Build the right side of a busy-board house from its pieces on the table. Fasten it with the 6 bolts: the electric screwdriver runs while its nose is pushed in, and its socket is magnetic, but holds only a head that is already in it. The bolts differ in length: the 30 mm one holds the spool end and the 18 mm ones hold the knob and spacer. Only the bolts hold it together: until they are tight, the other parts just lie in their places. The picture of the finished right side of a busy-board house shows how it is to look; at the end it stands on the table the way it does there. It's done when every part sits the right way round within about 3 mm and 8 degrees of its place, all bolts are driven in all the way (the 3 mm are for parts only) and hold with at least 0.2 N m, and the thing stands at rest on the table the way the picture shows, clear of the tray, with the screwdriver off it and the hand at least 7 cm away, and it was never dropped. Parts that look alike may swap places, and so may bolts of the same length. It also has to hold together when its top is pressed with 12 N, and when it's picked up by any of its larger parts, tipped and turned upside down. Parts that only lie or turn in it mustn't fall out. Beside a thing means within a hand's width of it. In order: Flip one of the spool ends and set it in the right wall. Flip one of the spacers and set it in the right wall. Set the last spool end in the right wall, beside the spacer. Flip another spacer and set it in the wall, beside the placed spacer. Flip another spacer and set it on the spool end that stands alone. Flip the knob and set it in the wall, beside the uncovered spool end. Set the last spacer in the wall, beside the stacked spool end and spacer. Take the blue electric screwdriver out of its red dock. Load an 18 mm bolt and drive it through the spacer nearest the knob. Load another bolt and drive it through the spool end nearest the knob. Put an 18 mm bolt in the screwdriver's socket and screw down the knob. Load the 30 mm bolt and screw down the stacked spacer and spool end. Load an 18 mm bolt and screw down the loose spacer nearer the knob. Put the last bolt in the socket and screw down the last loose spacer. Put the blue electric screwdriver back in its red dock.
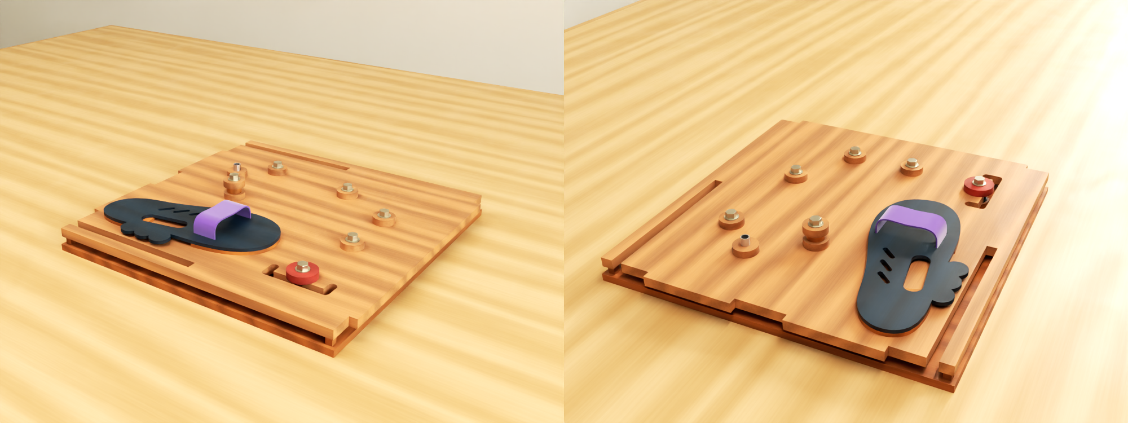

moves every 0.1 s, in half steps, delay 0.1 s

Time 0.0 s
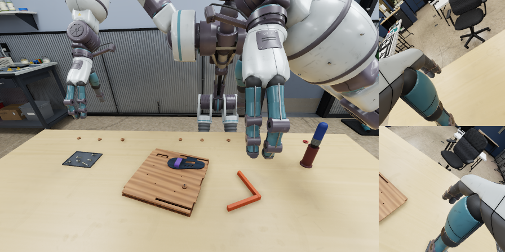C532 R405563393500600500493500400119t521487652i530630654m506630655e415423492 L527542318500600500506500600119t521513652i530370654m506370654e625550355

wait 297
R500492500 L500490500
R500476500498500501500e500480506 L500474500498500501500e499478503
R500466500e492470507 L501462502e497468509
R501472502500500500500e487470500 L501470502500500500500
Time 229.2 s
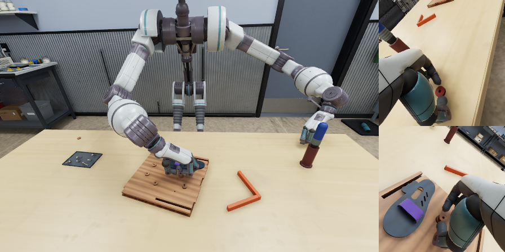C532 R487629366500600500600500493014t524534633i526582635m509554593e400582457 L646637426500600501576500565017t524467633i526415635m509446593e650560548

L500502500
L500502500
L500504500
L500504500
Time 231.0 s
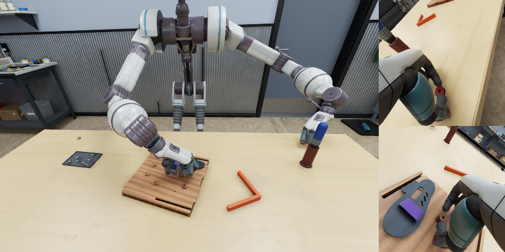C532 R487629366500600500600500493014t524534633i526582635m509554593e400582457 L646637426500600501576500565009t524463633i526421635m509446593e650561547

Lt500498500i499500500
Lt500501499i500501499m500500499
Lt500499499i500502499m500500496
hold
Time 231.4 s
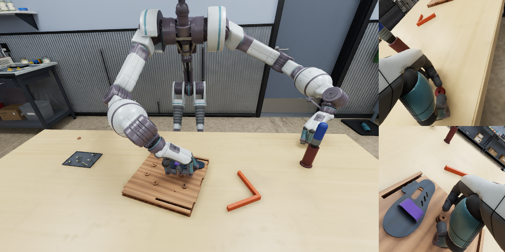C532 R487629366500600500600500493014t524534633i526582635m509554593e400582457 L646638426500600501576500565009t524463633i526423635m509446592e650561547

Lt500498499i500504499m500500496
Lt500497499m500500496
Lm500500496
Li501504499m500500496
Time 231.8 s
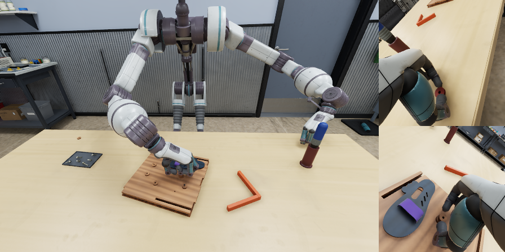C532 R487629366500600500600500493014t524534633i526582635m509554593e400582457 L646637426500600501576500565008t524463633i526424635m509446586e650561547

Lm500500496
Lm500500496
Lm500499497
hold
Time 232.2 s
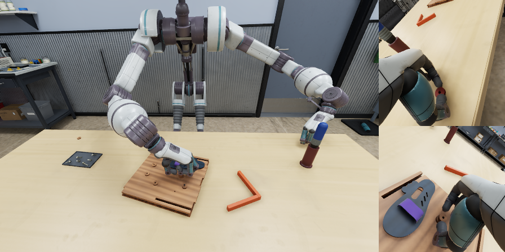C532 R487629366500600500600500493014t524534633i526582635m509554593e400582457 L646637426500600501576500565009t524463633i527424635m509445581e650561547

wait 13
Lt501497499
hold
hold
hold
hold
hold
hold
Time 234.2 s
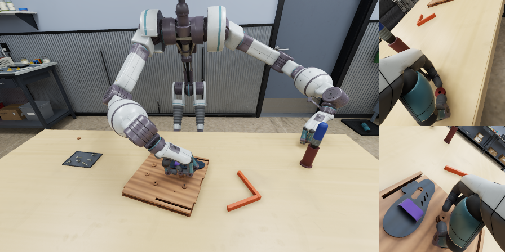C532 R487629366500600500600500493014t524534633i526582635m509554593e400582457 L646637426500600501576500565009t524463633i527424635m509445581e650561547

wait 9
Li500504498
hold
R500496500 L500498500
R500480500 L500482500
R500462502500500498500t500499500i500502500 L500460500
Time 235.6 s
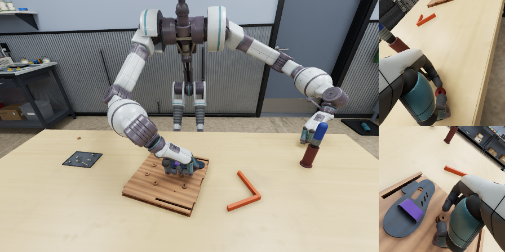C532 R487627366500600500600500493014t524534633i526582635m509554593e400582457 L646636426500600501576500565009t525463633i526424635m509445581e651560548

R498442504499500490500t500495500i500505500 L498434500
R498434506499500482500 L490420499502498504500
R498438506498500472500 L469418488505496510500
R500450506500500466500 L448430476509494517500e512474477
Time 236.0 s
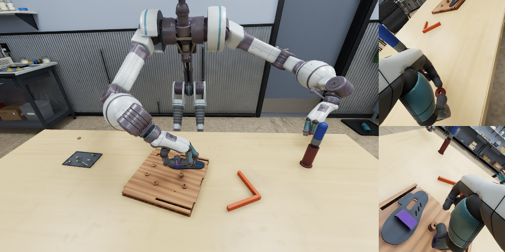C532 R487614367512599498599488494021t524529633i526587636m509554593e396582458 L643620426497600502575501567009t525463633i526424635m509445581e652556549

R503458508499500462500 L431448467512490523500
R505460508497500462500 L421460466514488527500
R503460508497500462500 L415466466514488527500
R503456508499500462500 L415462464514490527500t500497499e505490460
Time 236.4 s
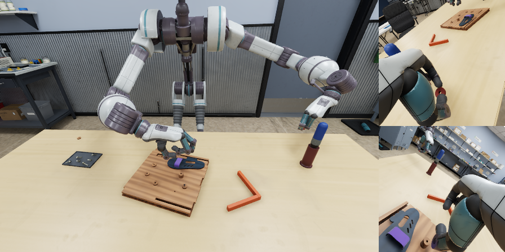C532 R489604369539592497592461494022t524529633i526587636m509554593e395588465 L626610419479597511568507573009t525463633i526424635m509445581e654552541

R505458508499500462500 L415462464512488529500
R505460508497500462500 L415462464512488529500
R505460508497500462500 L413466466512488529500e495506464
R503460508499500462500 L413466464512488529500
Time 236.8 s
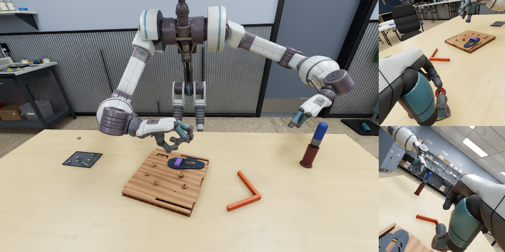C532 R491594370563578495578437495022t524529633i526587636m509554593e397595471 L606601411458589518560512579009t525464633i526424635m509445581e654551532

R502462506499500462500 L413466464512488529500
R504464506497500462500 L413470464512488529500
R505462508497500462500e532532522 L415470464512486529500
R507462510497500462500 L417470464512486527500
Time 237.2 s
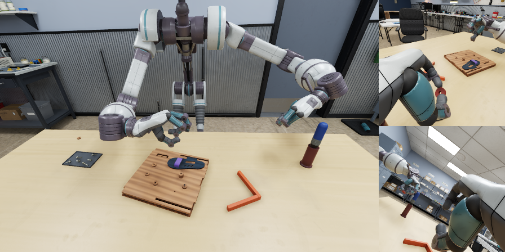C532 R492584372581558494558418496022t524529633i526587636m509554593e404601475 L587594404439577522550515586009t525464633i526424635m509445581e651557524

R507460508497500462500 L417470464512488527500
R507460510499500462500e533524518 L417468466512488529500e476538470
R509462509499500462500e523518516 L415468466512486529500
R509462509497500462500 L411464466512486529500
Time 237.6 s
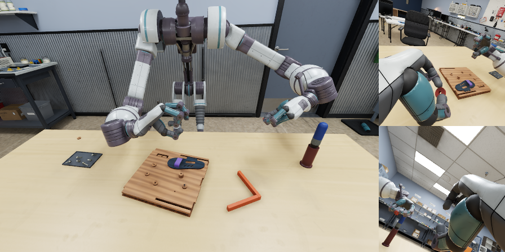C532 R494574374594533493533406498022t524529633i526587636m509554593e411606479 L568586396423560522539515591009t525464633i526424635m509445581e647565517

R509462509497500460500 L409464468512488527500
R513464509499500462500e561522516 L411466468512488527500
R525468506500500468500 L413468468512486529500
R534472504498500474500 L413470468512486529500
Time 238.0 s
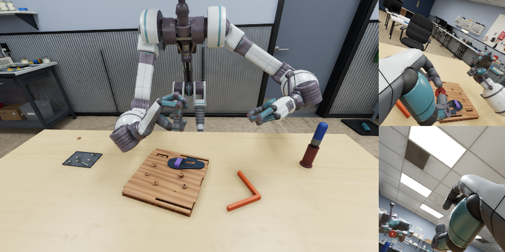C532 R497564376599507493507400499022t524529633i526587636m509554593e423610482 L548577389411541520528512595009t525464633i526424635m509445581e640574510

R538486501499500486500 L411470468512486527500
R536496499 L409470464514486527500e463534465
R520500499 L407470467514486529500
R506502500 L407470469512486527500
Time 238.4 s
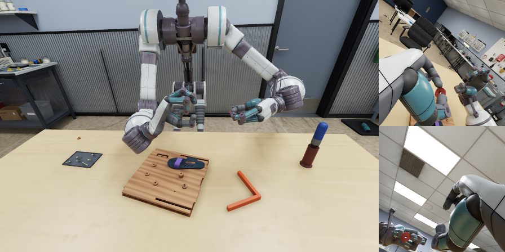C532 R504562376600501493501400500022t524529633i526587636m509554593e430611482 L529570382403520516517506598009t525464633i526424635m509445581e631582502

L418472472510488525500e463526467
L430476475510490521500
L444482480509490517500
L459486485507492514500
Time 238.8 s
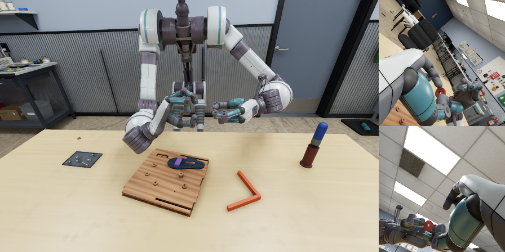C532 R504562376600501493501400500022t524529633i526587636m509554593e430611482 L513564376401503510510501600009t525464633i527424635m509445581e624586495

L477494492
L492498497
hold
L500502502500498500500t499497499
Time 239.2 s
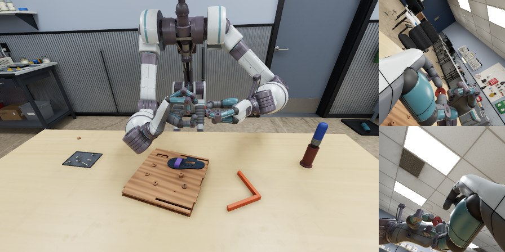C532 R504562376600501493501400500022t524529633i526587636m509554593e430611482 L510562375400500508508500600009t525464633i527424635m509445581e623587494

hold
L500500500
hold
hold
hold
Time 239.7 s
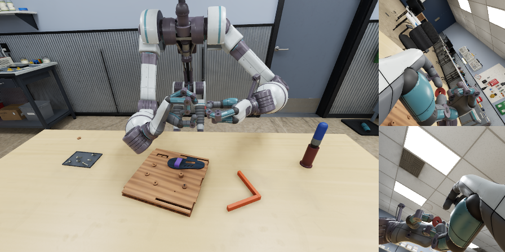C532 R504562376600501493501400500022t524529633i526587636m509554593e430611482 L510563375400500507507500600009t524464633i527424635m509445581e623587494

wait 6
Lt501496499
hold
hold
hold
hold
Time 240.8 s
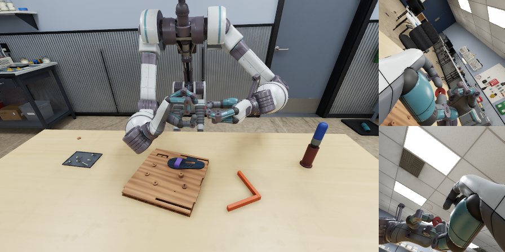C532 R504562376600501493501400500022t524529633i526587636m509554593e430611482 L510563375400500507507500600009t524463634i526424635m509445581e623587494

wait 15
R504502500t500501500i500499500
R514502501t500503499i500497499m500500498
R522502500t500504499i500496499m500499496
R524502498
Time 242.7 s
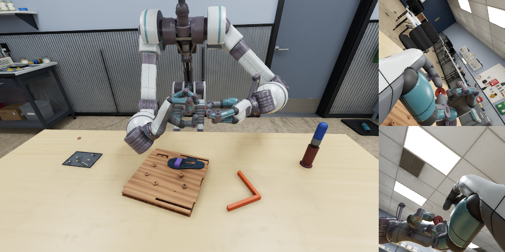C532 R507563376600501493501400500018t525531633i526585635m509554591e432611482 L510563375400500507507500600009t524463634i526424635m509445581e623587494

R522500496t500503499i500498499m500500496
R518500497t500499501i500501501m500501504
R512500499
R508500499i500502501
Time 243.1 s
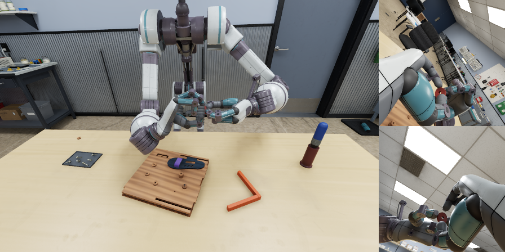C532 R511563375600501493501400500017t524532633i526584635m509554592e434611481 L510563375400500507507500600009t524463634i526424635m509445581e623587494

R506498500
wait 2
Rt500502500i500498500
Rt500502499i500498499m500500499
Rt500504499i500496499m500500496
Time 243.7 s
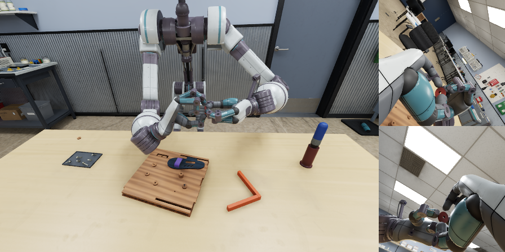C532 R512563375600501493501400500016t525533633i526584635m509554593e435611481 L510563375400500507507500600009t524463634i526424635m509445581e623587494

Rm500499496
Rm500500496
Rt500502500i500499500m500500496
Ri500498500m500500496
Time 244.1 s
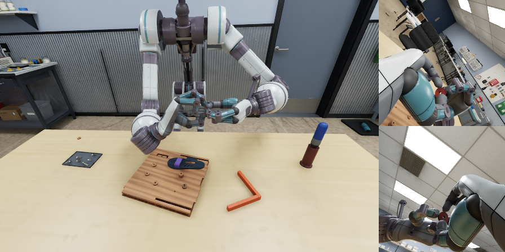C532 R512563375600501493501400500011t525536633i526581635m509554588e435611481 L510563375400500507507500600009t524463634i526424635m509445581e623587494

Rt500502500m500500496
Ri501498499m500500496
Rt500502499i501498499m500500497
Ri500498500m500501497 Lt500496498
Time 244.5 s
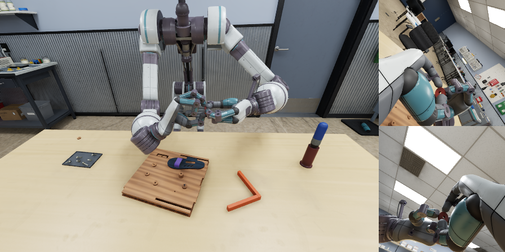C532 R512563375600501493501400500008t525538632i527579634m509554583e435611481 L510563375400500507507500600009t524463634i526424635m509445581e623587494

hold
Rt500502500i500498500
Lt500497499
hold
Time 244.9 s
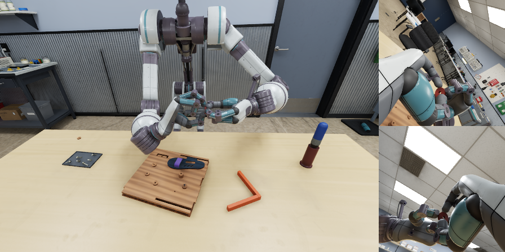C532 R512563375600501493501400500008t525538633i526578635m509555581e435611481 L510563375400500507507500600009t524464633i526424635m509445581e623587494

Rt500503499i500497499
Lt500496498
hold
Lt500498499i500502499
Lt500500501i500501500
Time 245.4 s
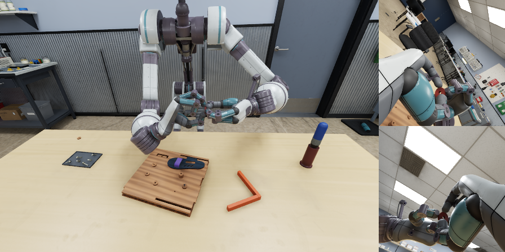C532 R512563375600501493501400500008t524539633i526578635m509555581e435611481 L510563375400500507507500600009t524464633i526424635m509445581e623587494

Lt500501500i500499500
hold
R500500500 Lt500502500i500498500
Lt500502500i500498500
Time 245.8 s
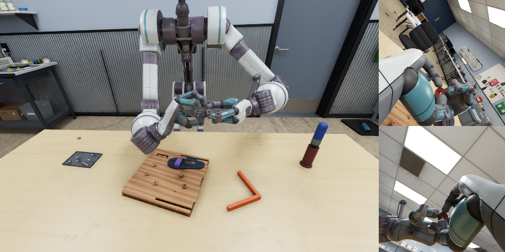C532 R512563375600501493501400500008t524539633i526578635m509555581e435611481 L510563375400500507507500600010t524464633i526423635m509445581e623587494

Lt500505500i499494500m500501504
Lt500506500i499492500m500501507
Lt500504500i499493500m500500508
Lt500501500m500500507
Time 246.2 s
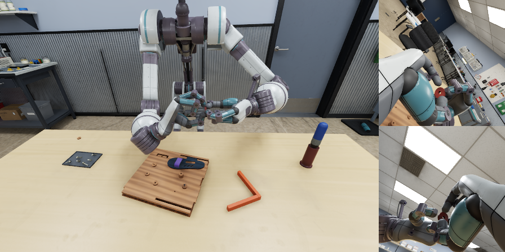C532 R511563375600501493501400500008t524539633i526578635m509555581e435611481 L510562375400500507507500600019t524470633i526416635m509446586e623587494

Lm500500505
hold
hold
Lm500500501
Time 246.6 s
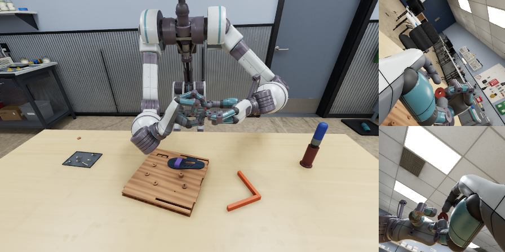C532 R511563375600501493501400500008t524539633i526578635m509555581e435611481 L510563375400500507507500600020t524470633i525414635m509446593e623587494

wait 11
R494500500e490500501 L506500500
R478500502 L522500498
R462504505500500504500 L540502497498502498500t500498500i500502500
R457518509501500516500 L558506494495504492500m500500499
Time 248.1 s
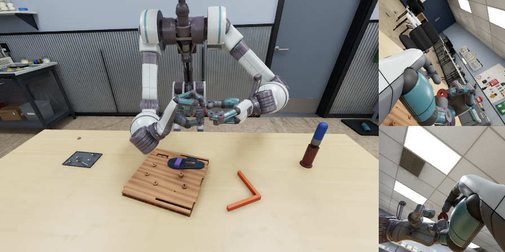C532 R508563375600501493501400500008t524539633i526578635m509555581e431611481 L513563375400501507507500600020t524470633i525414635m509446593e624587496

R457530511502500526500 L562512494495504482500t501496499i501503499m500500496
R459534513502500532500e414490506 L550520494492506474500i500503499
R463538513502500534500e398482503 L536524497490510469500t500497499m500500496
R465538515503500536500t500503499 L530528496490510467500i500502500m500500496
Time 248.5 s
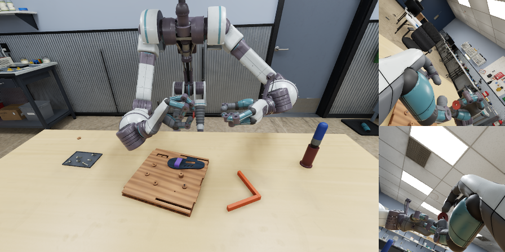C532 R499570378597521492521402498008t524539633i526578635m509555581e413609483 L525567374402515511511504599014t525466632i526418634m509446589e629581496

R465540515503500536500 L530526494487510465500t500502501i500499501m500500504
R467538514503498536500 L530526496487510465500
R469540514503498536500 L530526496488510467500t500502501
R469540514503500536500e428468499 L530526496490510467500i500499500
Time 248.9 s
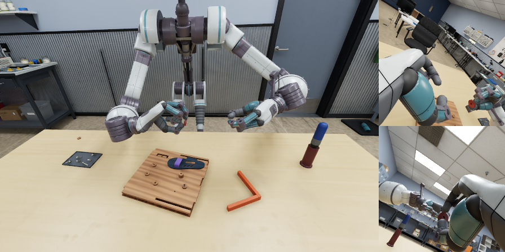C532 R492580381588547493546411496008t524539633i526578635m509555581e397605484 L532574373410541515520509598015t524467633i526417635m509446592e633574493

R469542514503500536500 L528528496489510465500
R467538514503500536500 L528526498487508465500
R469538514503500538500 L526528500487510465500e517464491
R471536516503498538500 L526526500488510467500
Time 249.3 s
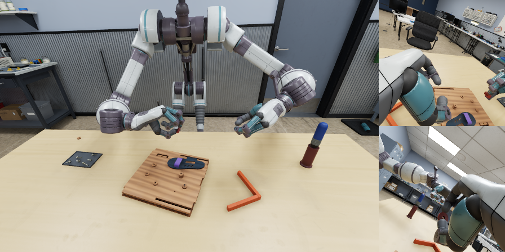C532 R484590384573569494568427495008t524539633i526578635m509555581e383597484 L538581373424563516529511595016t524467633i526416635m509446593e636567490

R469536516503498536500 L526528500490508467500
R469540516503500536500 L526530498489508465500
R471540516503500536500 L526526498489510465500
R471540516503500536500 L526526498489510465500
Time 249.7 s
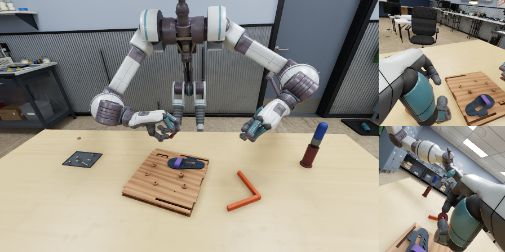C532 R477599388551586496586449494008t524539633i526578635m509555581e373590483 L545588373444582515539510592016t524467633i526416635m509446593e638562488

R469544514503500536500 L526526498488510467500
R471544514503500536500 L526528498488510467500
R471544514503500536500 L526530498488508467500
R473542514503498536500 L524530500487508465500
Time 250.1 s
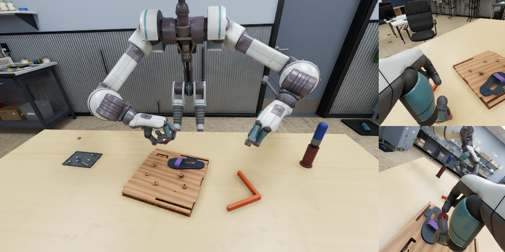C532 R469610391526596498596473493008t524539633i526578635m509555581e368584481 L552595372467594510547507588016t524467633i526416635m509446593e639558487

R473544514503498536500 L522532500490510467500
R479552510502500530500e493482486 L522528498490510469500
R486556507502500522500 L518526499490508473500
R492550505501500512500 L514520501492504478500
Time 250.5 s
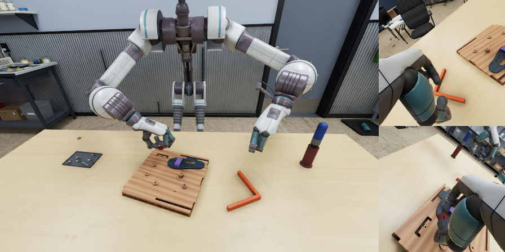C532 R463621394503600499600497493007t524539633i526578635m509555581e366581479 L558601372491600504555502584016t524467633i526416635m509446593e640557486

R498534502 L510514501495504486500
R500518502 L506504500497502492500
hold
hold
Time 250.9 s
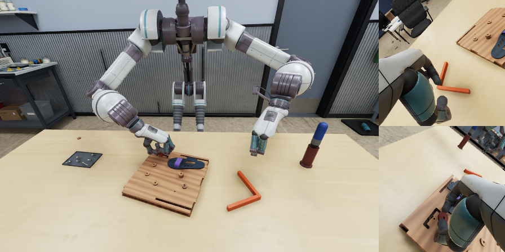C532 R462627394500600500600500493007t524539633i526578635m509555581e367582480 L560604371500600501556499583016t524467633i526416635m509446593e640557486

hold
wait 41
R500502502
R500506506
R501508508
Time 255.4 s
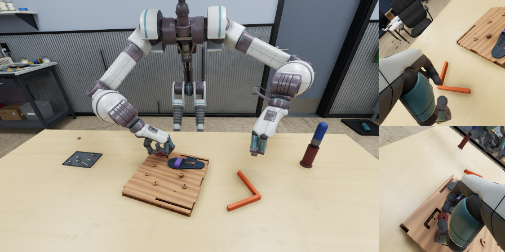C532 R462628395500600499600500493007t524539633i526578635m509555581e367582480 L560604371500600501556499583016t524467633i526416635m509446593e640557486

R501508508
R503508508
R503508508
R500510506
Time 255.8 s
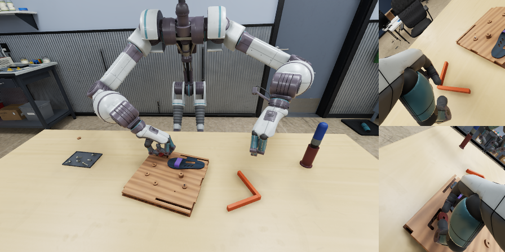C532 R463629397500600499600500493007t524539633i526578635m509555581e367583481 L560604371500600501556499583016t524467633i526416635m509446593e640557486

R500510504
R500510502
R500506500
R500504500
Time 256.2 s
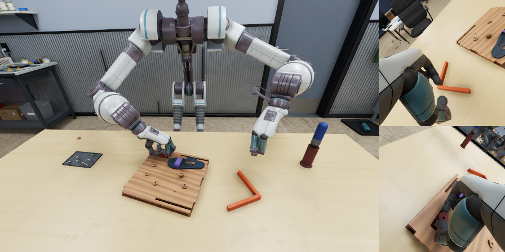C532 R463631397500600500600500493007t524539633i526578635m509555581e367584482 L560604371500600501556499583016t524467633i526416635m509446593e640557486

R500504500
R500504500
R500504500
hold
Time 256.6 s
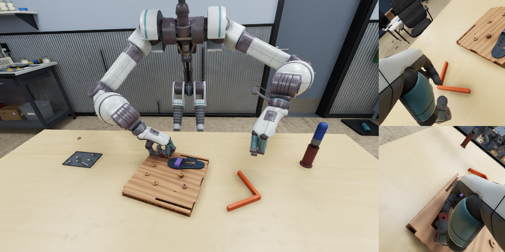C532 R463632397500600499600500493007t524539633i526578635m509555581e367584482 L560604371500600501556499583016t524467633i526416635m509446593e640557486

R500504500
R500500500
hold
hold
